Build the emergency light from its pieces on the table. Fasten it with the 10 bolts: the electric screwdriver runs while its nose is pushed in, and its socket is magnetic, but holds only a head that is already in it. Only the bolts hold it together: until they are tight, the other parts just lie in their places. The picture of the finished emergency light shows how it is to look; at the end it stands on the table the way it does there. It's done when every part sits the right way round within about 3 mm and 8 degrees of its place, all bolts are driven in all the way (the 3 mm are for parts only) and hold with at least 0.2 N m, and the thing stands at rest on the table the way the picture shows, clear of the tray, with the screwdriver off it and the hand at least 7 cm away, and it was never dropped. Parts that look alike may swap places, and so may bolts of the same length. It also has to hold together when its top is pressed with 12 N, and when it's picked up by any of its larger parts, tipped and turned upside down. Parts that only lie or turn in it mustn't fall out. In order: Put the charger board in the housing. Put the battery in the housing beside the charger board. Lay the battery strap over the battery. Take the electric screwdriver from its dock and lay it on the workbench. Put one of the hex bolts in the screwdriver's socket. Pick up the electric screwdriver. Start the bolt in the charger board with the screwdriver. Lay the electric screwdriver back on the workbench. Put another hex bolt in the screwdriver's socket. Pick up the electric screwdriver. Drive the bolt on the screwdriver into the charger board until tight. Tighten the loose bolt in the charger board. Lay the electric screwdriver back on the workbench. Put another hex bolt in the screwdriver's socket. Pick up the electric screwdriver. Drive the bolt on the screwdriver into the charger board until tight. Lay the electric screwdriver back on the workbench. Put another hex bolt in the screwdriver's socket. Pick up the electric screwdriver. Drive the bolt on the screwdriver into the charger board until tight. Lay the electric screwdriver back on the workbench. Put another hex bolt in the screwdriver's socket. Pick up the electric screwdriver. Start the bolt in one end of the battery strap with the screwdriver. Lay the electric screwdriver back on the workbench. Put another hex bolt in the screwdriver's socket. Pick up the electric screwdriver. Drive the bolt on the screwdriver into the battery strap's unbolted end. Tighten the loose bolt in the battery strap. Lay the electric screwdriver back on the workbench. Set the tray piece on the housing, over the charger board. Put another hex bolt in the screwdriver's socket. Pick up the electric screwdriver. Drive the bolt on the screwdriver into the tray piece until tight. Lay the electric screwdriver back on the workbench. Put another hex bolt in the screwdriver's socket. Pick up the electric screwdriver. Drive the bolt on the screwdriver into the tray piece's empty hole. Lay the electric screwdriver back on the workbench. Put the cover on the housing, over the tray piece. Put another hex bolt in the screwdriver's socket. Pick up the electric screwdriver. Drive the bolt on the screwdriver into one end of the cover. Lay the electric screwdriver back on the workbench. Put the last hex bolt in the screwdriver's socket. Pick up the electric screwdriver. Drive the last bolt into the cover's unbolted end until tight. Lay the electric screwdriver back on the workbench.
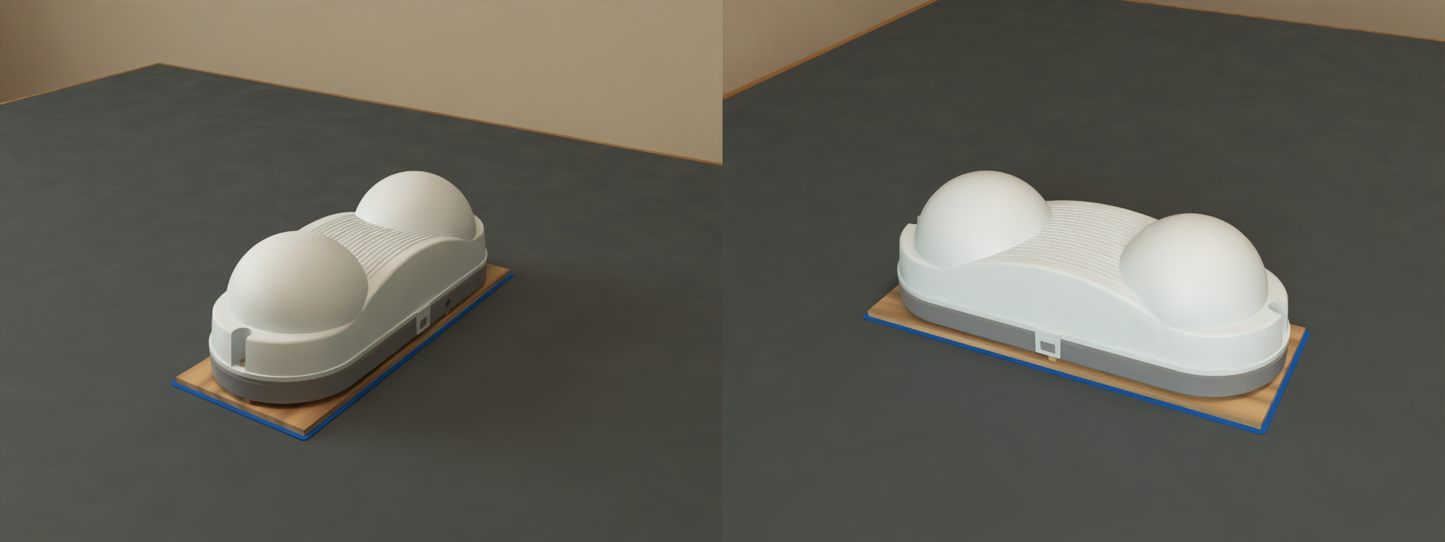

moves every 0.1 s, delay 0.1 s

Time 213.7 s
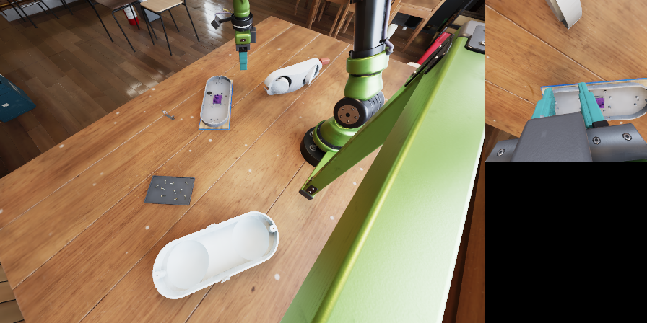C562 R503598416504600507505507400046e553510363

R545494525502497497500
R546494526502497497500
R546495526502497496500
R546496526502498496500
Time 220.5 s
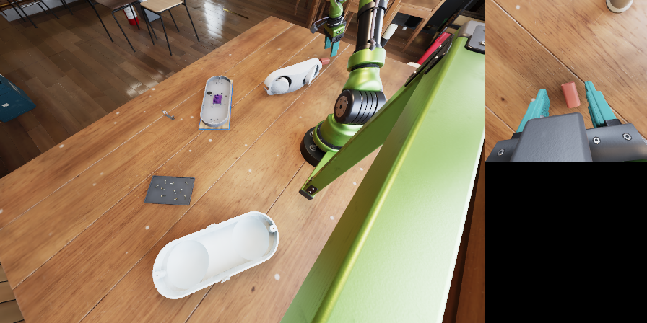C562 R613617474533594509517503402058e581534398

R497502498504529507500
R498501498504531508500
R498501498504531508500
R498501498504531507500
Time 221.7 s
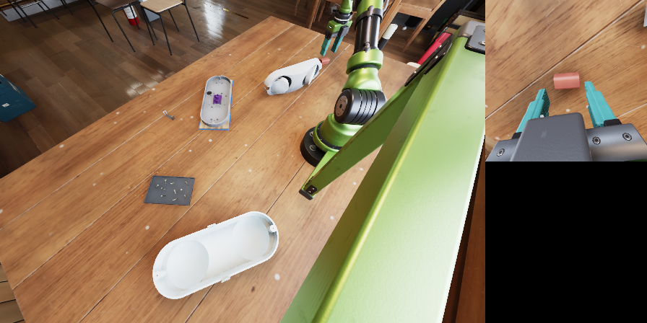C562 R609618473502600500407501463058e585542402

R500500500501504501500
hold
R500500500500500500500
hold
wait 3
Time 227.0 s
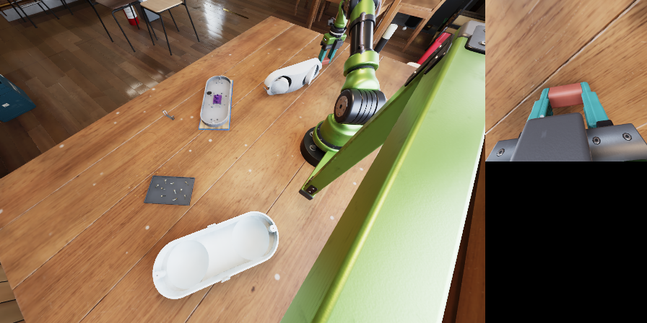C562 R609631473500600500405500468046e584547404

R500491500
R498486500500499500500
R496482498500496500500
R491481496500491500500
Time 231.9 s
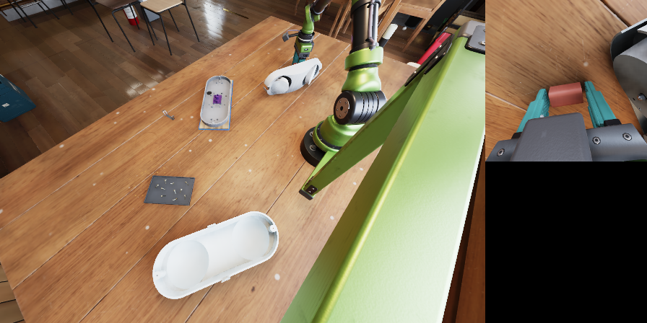C562 R570630458500600500508500400058e571529394

R500481500500500499500
R499480500500500496500
R497483500500500493500
R495489500501500487500
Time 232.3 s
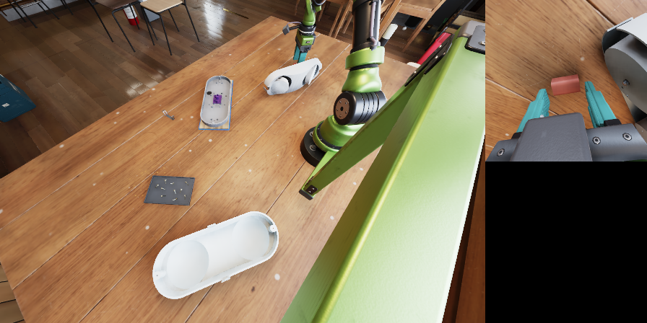C562 R569622458504600501509500400058e570526391

R493496499502500481500
R491501499502500475500
R490503499502500471500
R490504500503500470500
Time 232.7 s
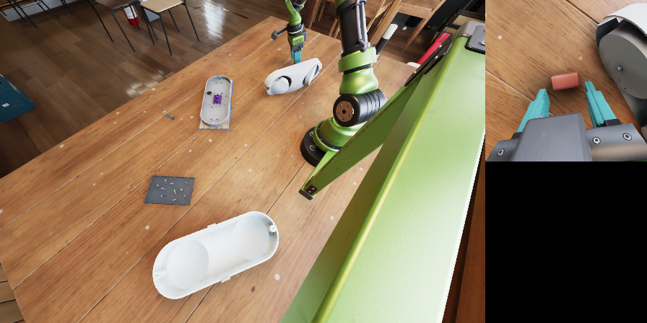C562 R566620458535594503509500400058e557527389

R490504501503500470500
R489503500503500472500
R489502499502500476500
R492502499502500482500
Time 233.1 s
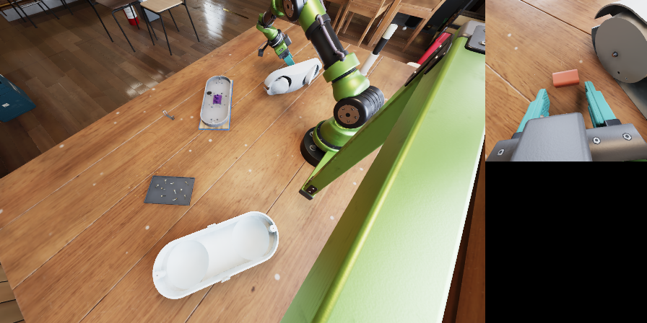C562 R561622458571570506509500400058e536541389

R494502499501500487500
hold
hold
R501500500500500500500
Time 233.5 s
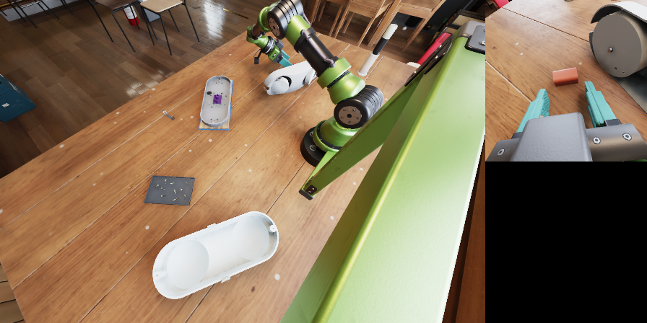C562 R559622458582557507508500400058e528551388

R500500500
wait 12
R501500500
R505503500e504497502
R509505500500499500500
R514508501
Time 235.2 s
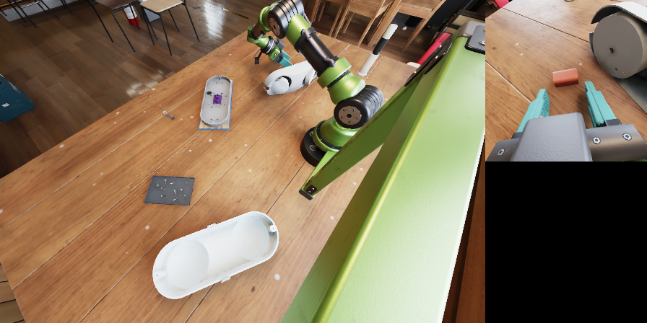C562 R560623458582557507509500400058e529550389

R517511501500499500500
R517511501
R514509501
R510507501
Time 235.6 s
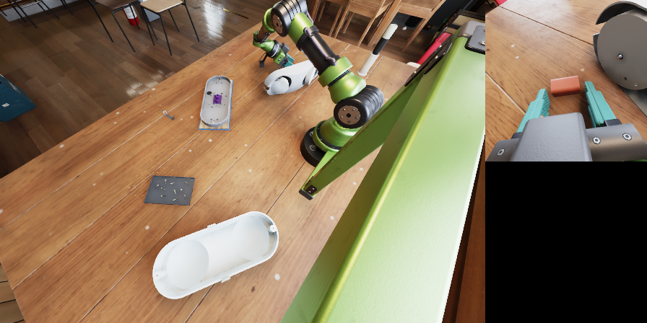C562 R567627458581557508510500400058e531550390

R505504500
R502502500
hold
hold
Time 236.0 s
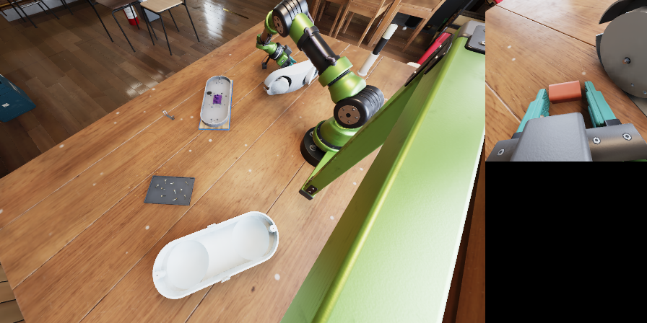C562 R570629458581557508510500400058e532551391

R500499500500500500460
R500499500500500500460
R500500500500500500460
hold
hold
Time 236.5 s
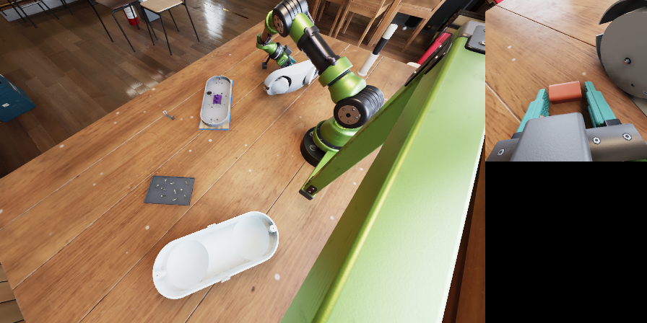C562 R570629458581557508510500400058e532550391

R500500500500500500460
R500500500500500500490
R500500500500500500490
R500500500500500500490
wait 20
R500499500
R499495500
R499491500
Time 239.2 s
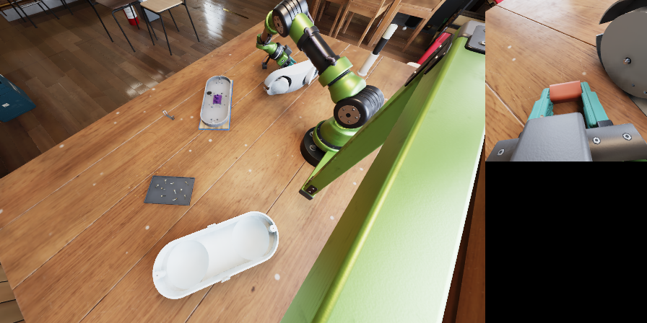C562 R570629458581557508510500400045e532550391

R498486499499499500500
R496482498497497499500
R490481495493493499500
R485484491489489499500
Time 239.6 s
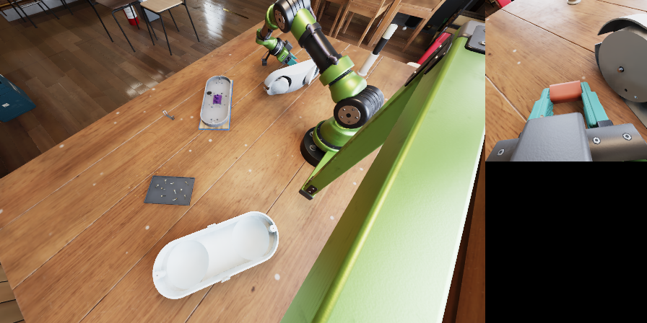C562 R568623458581557509512498401045e532547389

R478487487485485499500
R473490483481482499500
R470493479478479499500
R468495478477478499500
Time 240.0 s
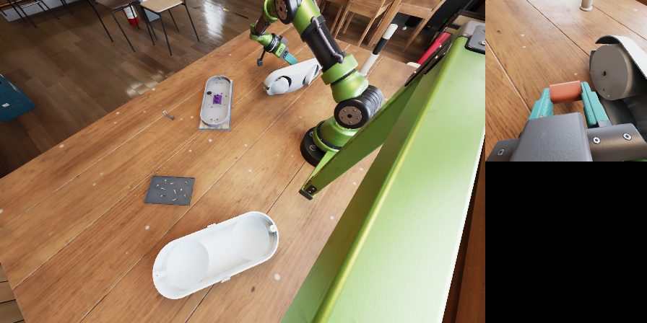C562 R559617452580559514534476409045e530539382

R468496479477478499500
R468497479477478499500
R467498478477478499500
R467497478477478499500
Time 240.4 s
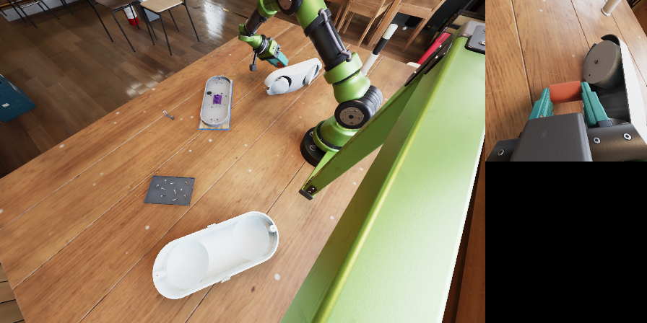C562 R545615443574564519560448440045e529532375

R467497479477478499500e502492493
R467499479477478499500
R468500479477478499500
R467500478477477499500
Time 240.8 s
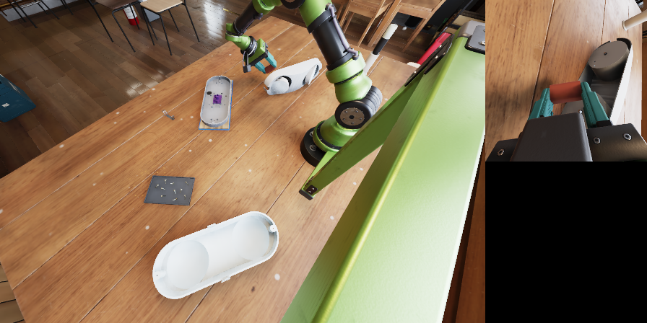C562 R530614433568570520573433485045e529529371

R467500477477477499500
R468500477477478499500
R468501477477478499500
R468502477477477499500
